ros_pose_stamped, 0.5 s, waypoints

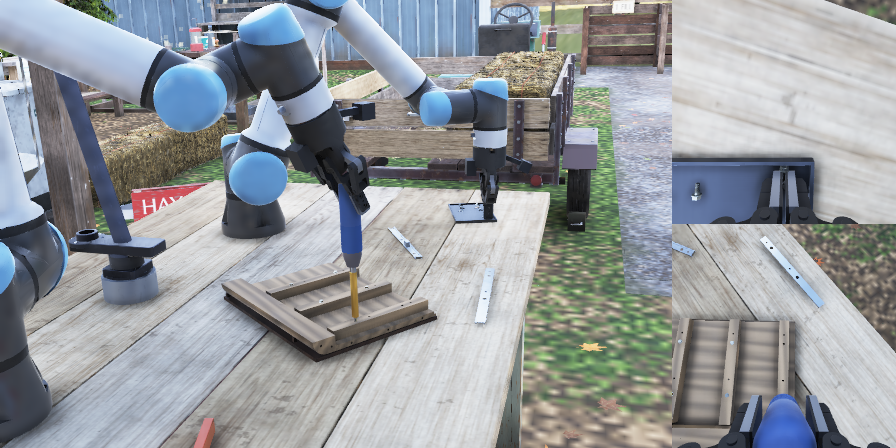R 470 -85 235, 26 34 -91, 81 -59 1, 32. L 585 588 28, -1 0 -100, 29 -96 0, 2. Camera 804 -1100 524, -32 90 -30, 95 32 -5
right_pose: {position: {x: 0.4701, y: -0.0847, z: 0.2346}, orientation: {x: -0.869, y: -0.444, z: -0.197, w: 0.093}}
right_gripper: {position: 0.0319}
left_pose: {position: {x: 0.5851, y: 0.5876, z: 0.0284}, orientation: {x: 0.989, y: 0.148, z: -0.004, w: 0.001}}
left_gripper: {position: 0.0017}

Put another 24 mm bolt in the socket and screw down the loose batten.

right_pose: {position: {x: 0.4694, y: -0.0850, z: 0.2302}, orientation: {x: -0.870, y: -0.444, z: -0.192, w: 0.092}}
right_gripper: {position: 0.0221}
left_pose: {position: {x: 0.5862, y: 0.5875, z: 0.0263}, orientation: {x: 0.989, y: 0.148, z: -0.003, w: 0.002}}
left_gripper: {position: 0.0003}
